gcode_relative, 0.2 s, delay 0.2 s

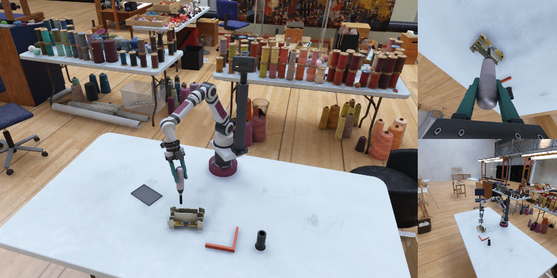R 373 251 261, -4 38 -92, -99 -12 -1, 36. Camera 774 1251 1174, -40 -73 -55, -88 48 0

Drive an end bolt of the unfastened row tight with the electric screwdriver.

G91 G1 X-22.9 Y14.1 Z-3.5 A0.0 B0.0 C0.0 S0.1
